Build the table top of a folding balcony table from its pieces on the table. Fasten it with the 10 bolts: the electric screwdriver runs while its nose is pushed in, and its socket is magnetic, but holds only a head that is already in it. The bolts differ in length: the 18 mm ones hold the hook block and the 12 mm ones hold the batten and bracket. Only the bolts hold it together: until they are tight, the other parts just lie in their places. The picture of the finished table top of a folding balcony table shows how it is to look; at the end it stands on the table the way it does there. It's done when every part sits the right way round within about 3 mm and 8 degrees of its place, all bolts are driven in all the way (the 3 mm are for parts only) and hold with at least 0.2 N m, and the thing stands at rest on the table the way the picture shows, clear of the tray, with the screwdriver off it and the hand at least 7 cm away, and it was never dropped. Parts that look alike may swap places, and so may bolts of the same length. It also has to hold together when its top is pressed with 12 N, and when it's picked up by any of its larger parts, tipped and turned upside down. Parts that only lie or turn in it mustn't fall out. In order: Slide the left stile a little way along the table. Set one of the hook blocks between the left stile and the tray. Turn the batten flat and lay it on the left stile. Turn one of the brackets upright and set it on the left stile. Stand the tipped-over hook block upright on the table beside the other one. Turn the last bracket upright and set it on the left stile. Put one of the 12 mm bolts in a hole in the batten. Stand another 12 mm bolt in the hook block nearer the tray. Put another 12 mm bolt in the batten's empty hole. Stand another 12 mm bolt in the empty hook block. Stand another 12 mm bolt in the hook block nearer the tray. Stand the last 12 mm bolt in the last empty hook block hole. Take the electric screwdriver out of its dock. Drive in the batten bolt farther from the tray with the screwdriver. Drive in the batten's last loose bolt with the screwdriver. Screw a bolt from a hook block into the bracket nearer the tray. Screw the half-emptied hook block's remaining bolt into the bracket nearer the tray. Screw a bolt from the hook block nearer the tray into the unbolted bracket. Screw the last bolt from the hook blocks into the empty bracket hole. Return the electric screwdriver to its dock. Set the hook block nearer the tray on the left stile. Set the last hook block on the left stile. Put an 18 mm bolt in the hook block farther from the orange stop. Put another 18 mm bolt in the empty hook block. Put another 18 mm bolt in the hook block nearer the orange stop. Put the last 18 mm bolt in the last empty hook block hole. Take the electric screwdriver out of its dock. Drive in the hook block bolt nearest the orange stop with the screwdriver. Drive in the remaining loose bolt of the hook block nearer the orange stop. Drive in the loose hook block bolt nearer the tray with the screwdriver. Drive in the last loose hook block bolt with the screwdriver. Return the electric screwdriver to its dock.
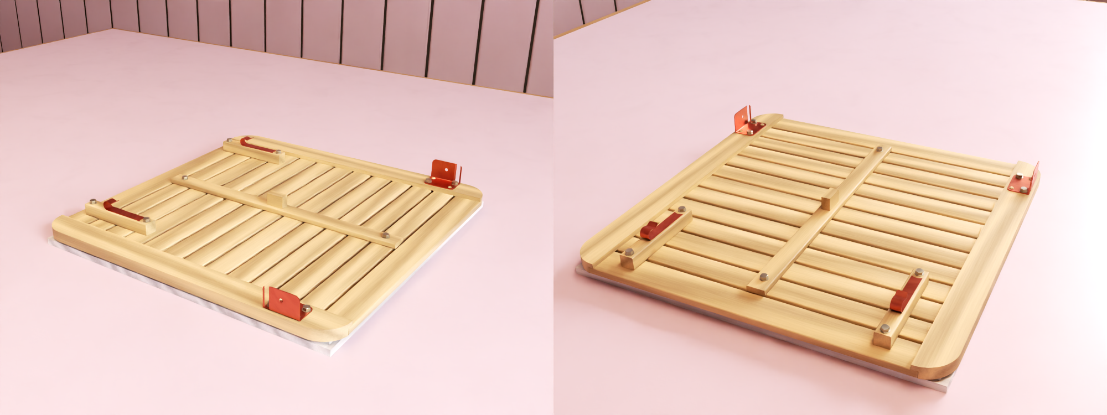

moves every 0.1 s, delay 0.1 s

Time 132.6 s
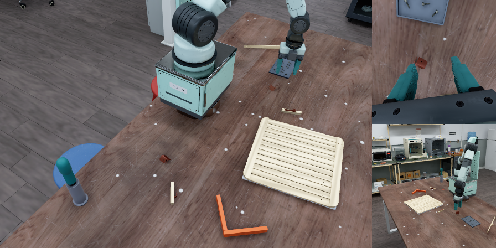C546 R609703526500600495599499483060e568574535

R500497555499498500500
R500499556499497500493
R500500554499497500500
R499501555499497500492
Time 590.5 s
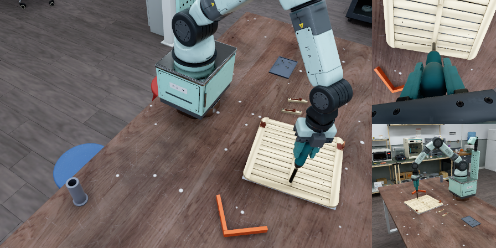C546 R587679393499600500600501495034e555564442

R500503500
R500506500
R500508500
R500507500
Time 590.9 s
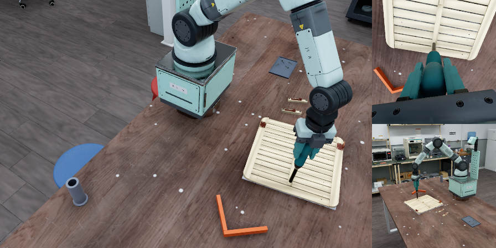C546 R587680393499600500600501495034e555564441

R500505500
hold
hold
hold
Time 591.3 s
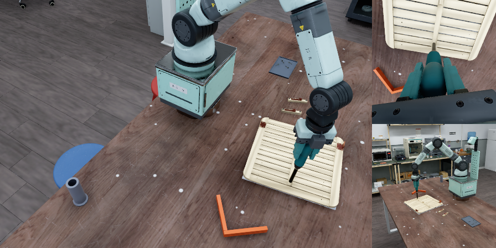C546 R588680393499600500600501495034e555564441

hold
hold
R500505500
hold
